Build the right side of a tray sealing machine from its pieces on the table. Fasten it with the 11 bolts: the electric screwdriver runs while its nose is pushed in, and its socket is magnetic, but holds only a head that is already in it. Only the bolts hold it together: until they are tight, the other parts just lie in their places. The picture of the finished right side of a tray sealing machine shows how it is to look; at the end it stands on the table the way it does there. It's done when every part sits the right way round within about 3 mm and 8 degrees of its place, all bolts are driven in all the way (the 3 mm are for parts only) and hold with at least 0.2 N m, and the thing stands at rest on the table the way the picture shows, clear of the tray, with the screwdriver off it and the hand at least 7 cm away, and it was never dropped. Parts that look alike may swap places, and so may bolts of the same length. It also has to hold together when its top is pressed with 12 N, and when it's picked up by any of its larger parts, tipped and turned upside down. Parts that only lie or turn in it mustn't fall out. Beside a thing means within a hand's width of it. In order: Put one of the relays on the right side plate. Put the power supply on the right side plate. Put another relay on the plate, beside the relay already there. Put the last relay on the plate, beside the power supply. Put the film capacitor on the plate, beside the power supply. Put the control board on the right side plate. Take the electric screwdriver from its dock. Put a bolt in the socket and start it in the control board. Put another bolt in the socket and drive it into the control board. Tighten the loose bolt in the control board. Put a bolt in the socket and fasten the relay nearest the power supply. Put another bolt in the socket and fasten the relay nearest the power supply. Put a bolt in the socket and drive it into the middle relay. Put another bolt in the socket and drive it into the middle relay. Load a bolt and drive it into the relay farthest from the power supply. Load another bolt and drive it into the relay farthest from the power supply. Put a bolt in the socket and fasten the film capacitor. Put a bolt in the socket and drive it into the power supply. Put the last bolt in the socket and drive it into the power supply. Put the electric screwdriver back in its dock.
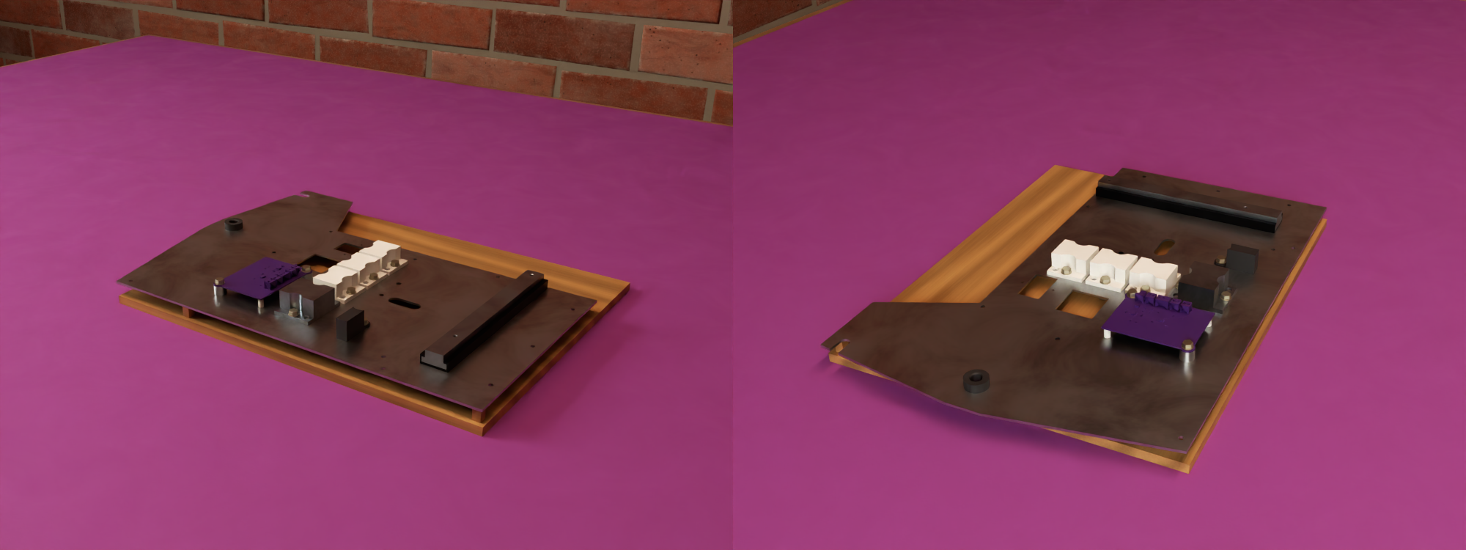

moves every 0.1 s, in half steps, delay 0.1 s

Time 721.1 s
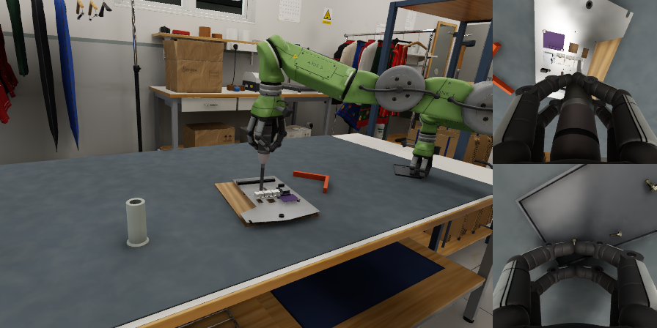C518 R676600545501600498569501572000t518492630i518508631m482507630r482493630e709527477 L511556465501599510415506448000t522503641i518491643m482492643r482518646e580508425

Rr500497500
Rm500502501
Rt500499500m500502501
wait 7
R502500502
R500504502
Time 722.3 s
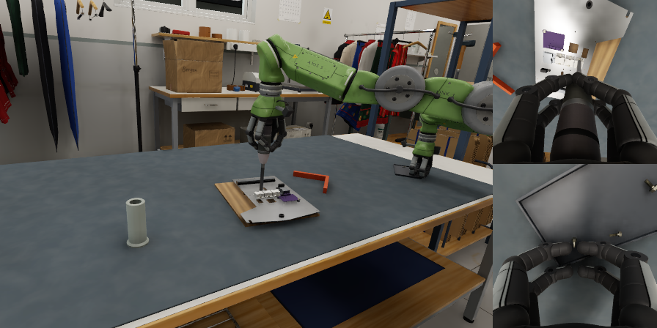C518 R676600545501600498569501572006t518489630i518511631m482511631r482490630e709527477 L511556465501599510415506448000t522503641i518491643m482492643r482518646e580508425

R500504502
R500506500r500499501
hold
Rt500502500i500499500m500498500r500500502
Rt500505500i500495500m500495500r500503502
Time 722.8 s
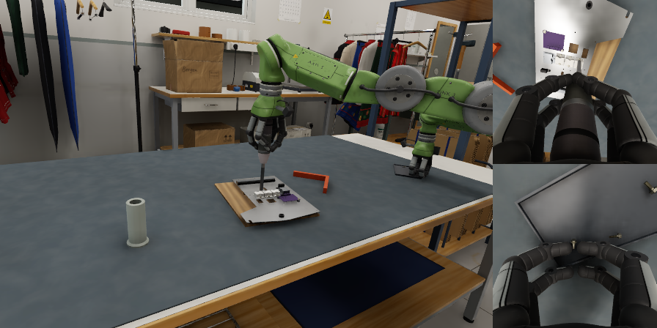C518 R676600545501600498569501572006t518489630i518511630m482511631r482490629e709527478 L512556465501599510415506448000t522503641i518491643m482492643r482518646e580508426

Rm500495500
Rt500504501i500495501m500495500r500503502
Rt500499500i500499500m500498499r500499501
Rt500502498i500496497m500495496r500503498
hold
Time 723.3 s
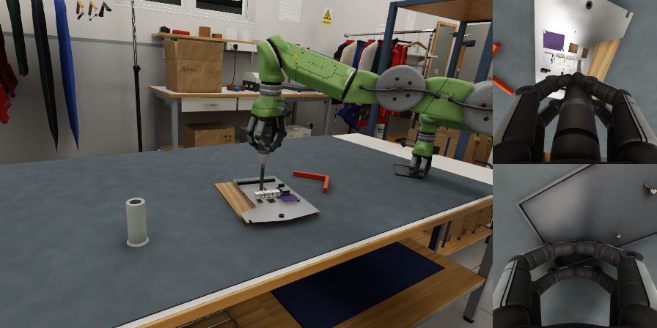C518 R676600545501600498569501572000t518493631i518507631m482507631r482493629e708527478 L512556465501599510415506448000t522503641i518491643m482492643r482518646e580508426

Rt500503498i500495497m500495497r500504499
Rt500504498i500494497m500494497r500504499
Rm500493497r500505499
Ri500493496m500493496r500506498
Rt500505497i500492495m500492495
